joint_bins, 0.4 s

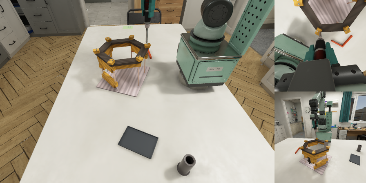R joints 17 -3 7 129 1 54 -55, 297 -81 359, 0 1 -100, 70 -71 -1, 30. Camera 395 648 584, -4 -70 -72, -100 7 -1

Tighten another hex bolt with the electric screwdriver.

129 127 127 128 128 129 126 0
